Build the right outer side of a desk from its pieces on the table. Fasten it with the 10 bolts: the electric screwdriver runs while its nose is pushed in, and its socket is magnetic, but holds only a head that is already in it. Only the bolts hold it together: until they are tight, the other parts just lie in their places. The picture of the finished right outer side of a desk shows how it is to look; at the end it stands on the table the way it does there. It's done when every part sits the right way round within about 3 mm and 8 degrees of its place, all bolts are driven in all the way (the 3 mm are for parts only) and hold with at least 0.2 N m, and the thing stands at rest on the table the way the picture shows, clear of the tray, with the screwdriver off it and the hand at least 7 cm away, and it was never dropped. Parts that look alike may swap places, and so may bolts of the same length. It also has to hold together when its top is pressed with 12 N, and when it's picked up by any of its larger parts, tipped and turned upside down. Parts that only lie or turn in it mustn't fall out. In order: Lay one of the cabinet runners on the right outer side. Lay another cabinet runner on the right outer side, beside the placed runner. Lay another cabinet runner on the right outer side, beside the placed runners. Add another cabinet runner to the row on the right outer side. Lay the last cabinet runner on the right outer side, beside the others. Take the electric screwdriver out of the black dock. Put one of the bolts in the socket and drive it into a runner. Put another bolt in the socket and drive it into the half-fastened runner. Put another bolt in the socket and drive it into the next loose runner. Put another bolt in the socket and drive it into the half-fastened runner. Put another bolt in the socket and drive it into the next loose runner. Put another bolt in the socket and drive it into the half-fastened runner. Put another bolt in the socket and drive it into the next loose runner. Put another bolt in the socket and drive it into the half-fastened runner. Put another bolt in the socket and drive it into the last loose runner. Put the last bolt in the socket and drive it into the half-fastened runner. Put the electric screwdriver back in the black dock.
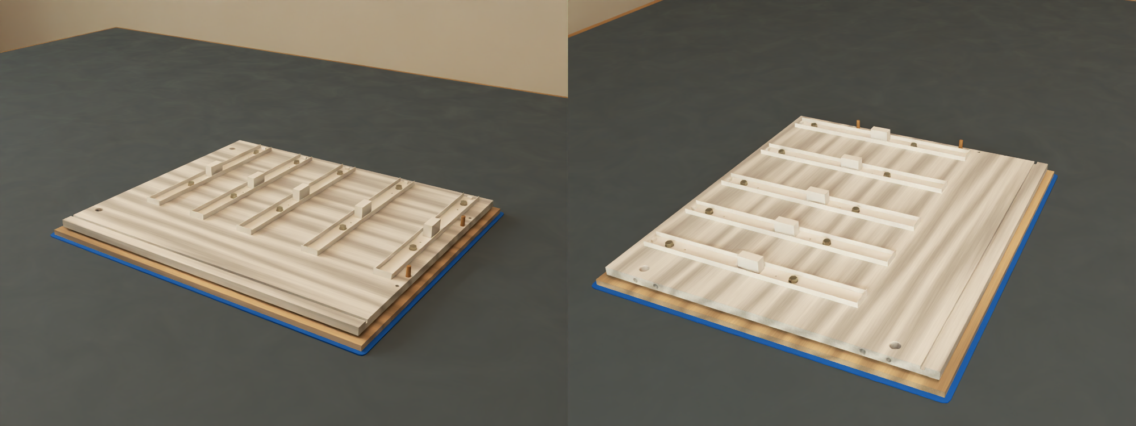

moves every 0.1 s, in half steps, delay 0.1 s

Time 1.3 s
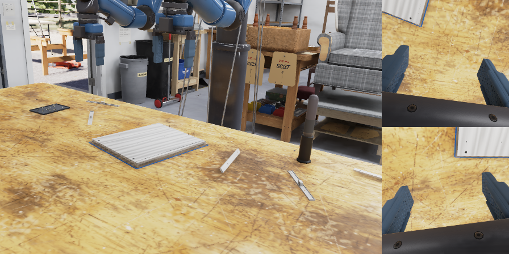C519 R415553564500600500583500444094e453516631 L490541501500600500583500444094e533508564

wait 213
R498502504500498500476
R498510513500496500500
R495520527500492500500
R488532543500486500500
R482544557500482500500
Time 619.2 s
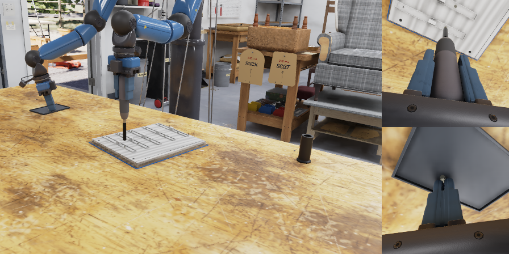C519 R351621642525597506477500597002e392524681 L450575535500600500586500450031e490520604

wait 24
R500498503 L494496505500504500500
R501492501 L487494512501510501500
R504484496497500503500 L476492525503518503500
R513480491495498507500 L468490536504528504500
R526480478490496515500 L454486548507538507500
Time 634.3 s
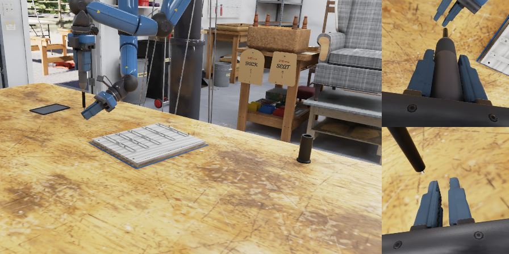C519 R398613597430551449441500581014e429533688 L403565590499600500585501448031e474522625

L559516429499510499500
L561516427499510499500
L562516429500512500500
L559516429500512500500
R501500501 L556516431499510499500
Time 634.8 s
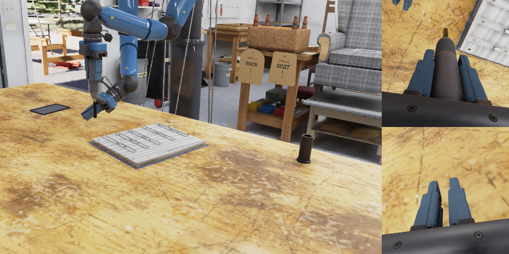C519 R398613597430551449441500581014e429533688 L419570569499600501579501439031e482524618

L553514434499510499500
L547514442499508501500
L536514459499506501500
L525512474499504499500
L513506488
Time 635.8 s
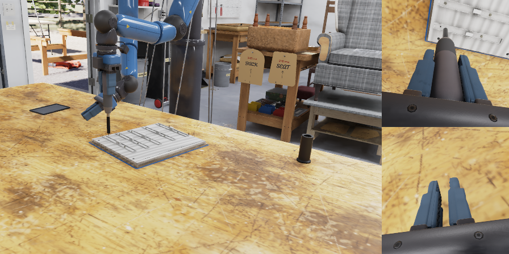C519 R398613597430551449441500581014e429533688 L433576553499600500573501432031e485523613

hold
hold
hold
hold
hold
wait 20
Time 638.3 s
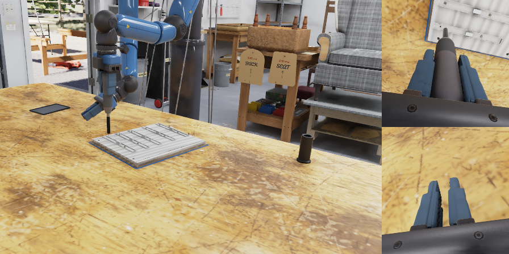C519 R398613597430551449441500581014e429533688 L433576553499600500574501432031e485523613

hold
L500498503
L497498506
L494502505
L493504507
L491506508
L493508510
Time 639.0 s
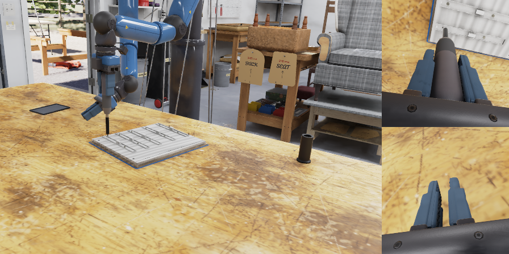C519 R398613597430551449441500581014e429533688 L431578554500600500573500432031e485523614

L495510507
L497508503
L499506501
L499504501
hold
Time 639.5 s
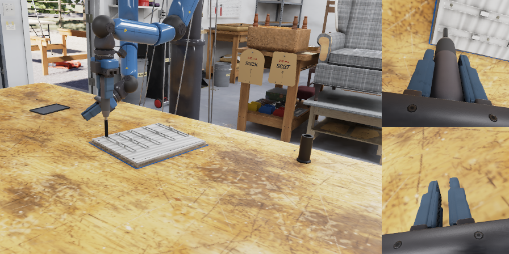C519 R398613597430551449441500581014e429533688 L430581555499600500574500432031e484523614

L501498501
L501498501
hold
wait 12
L500498500
L499498499
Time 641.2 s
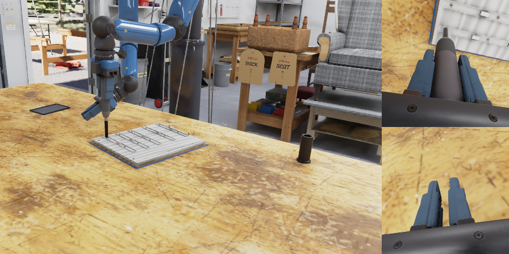C519 R398613597430551449441500581014e429533688 L430581555499600500574500432031e485523614

L501498499
L503498500
L503498503
hold
L501498504
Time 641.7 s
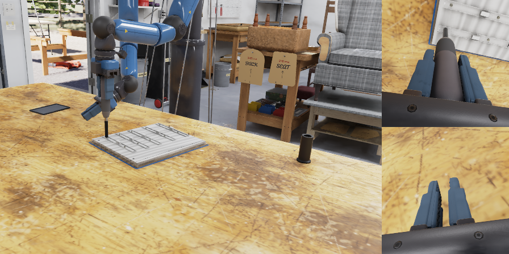C519 R398613597430551449441500581014e429533688 L430581555499600500574501432031e485523614

L498498504
L496498501
L496498498
L497498497
L502498496
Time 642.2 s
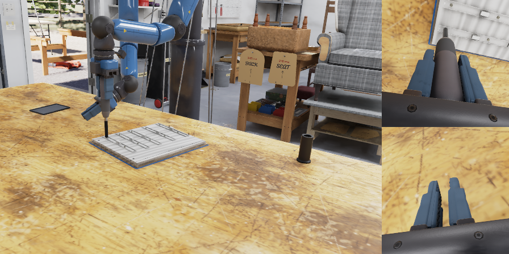C519 R398613597430551449441500581014e429533688 L430581555500600500574500432031e484523614

L504498496
L504500499
L501502501
L498504504
L500508503
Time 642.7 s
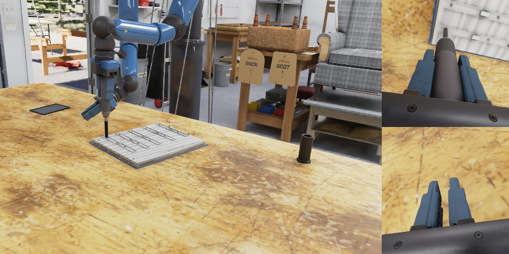C519 R398613597430551449441500581014e429533688 L430581555499600500574501432031e484523614

L500510503
L501510501
L501510501
hold
L500510500
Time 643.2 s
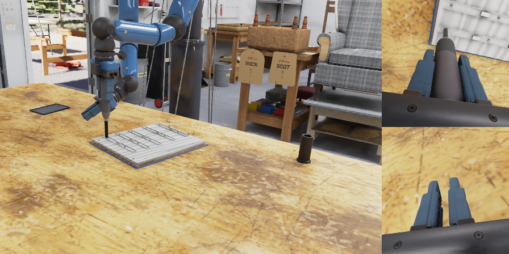C519 R398613597430551449441500581014e429533688 L430582555499600500574500432031e484523614

hold
hold
L501510501
hold
L501510501
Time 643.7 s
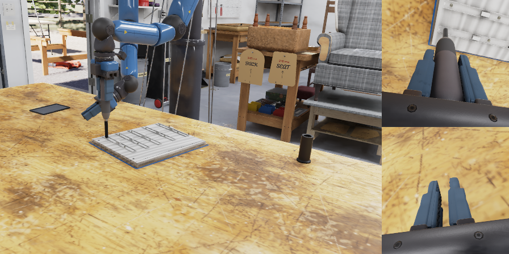C519 R398613597430551449441500581014e429533688 L430582555500600500574500432031e484523614

hold
L501512501
hold
hold
L500512500
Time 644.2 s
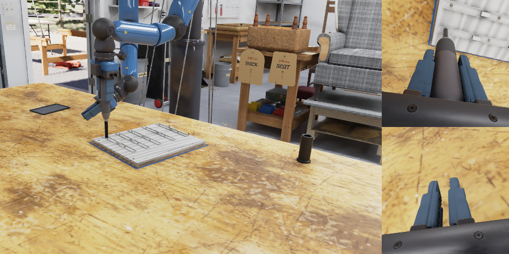C519 R398613597430551449441500581014e429533688 L430582555499600500574500432031e484523614

hold
L501512501
hold
L501512501
hold
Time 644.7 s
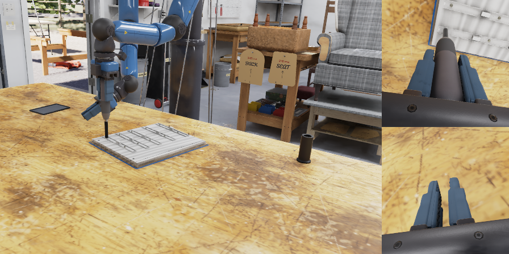C519 R398613597430551449441500581014e429533688 L430582555499600500574500432031e484523614

hold
hold
hold
hold
hold
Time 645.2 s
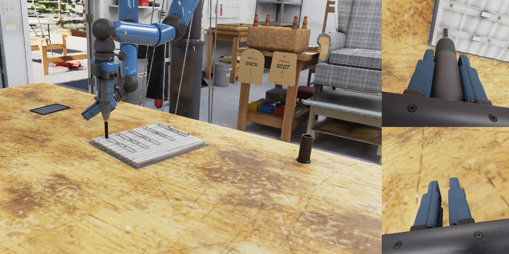C519 R398613597430551449441500581014e429533688 L430583555500600500574500432031e484523614

hold
hold
hold
hold
hold
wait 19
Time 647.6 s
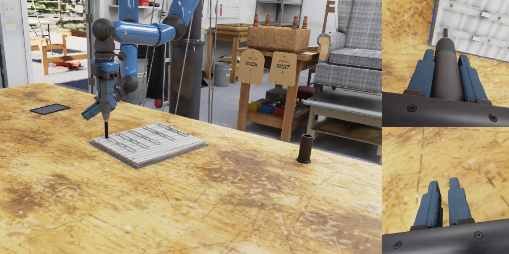C519 R398613597430551449441500581014e429533688 L430583555499600500574500432031e484523614

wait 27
L501508501
L501504501
L501498501
L501490501
L506480500500498500500
L514468498500496500500
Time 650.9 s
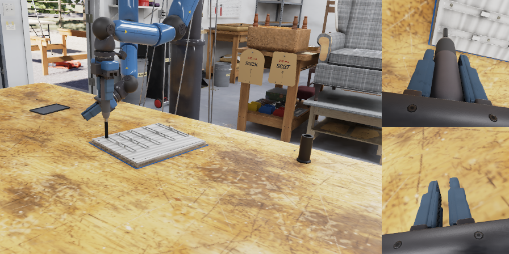C519 R398613597430551449441500581014e429533688 L430581555499600500574501432031e485524614

L533464494501492499500
L553468489500488500500
L574478486500484500500
L590486482500480500500
L598490480500476500500
